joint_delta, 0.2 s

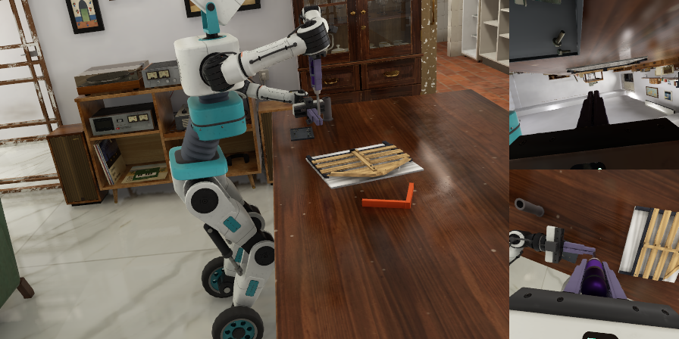R joints 106 22 -87 97 -74 92 76, 427 -38 237, 1 7 -100, 0 -100 -7, 35. L joints 37 38 -59 88 -42 50 -95, 431 -18 89, -4 -99 -13, 100 -4 0, 2. Torso joints 312. Base. Camera -128 -1794 663, 14 92 -37, 97 -20 -13

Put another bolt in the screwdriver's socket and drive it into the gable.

R469583522557496449477465 L500500500500500500500498 B500500500
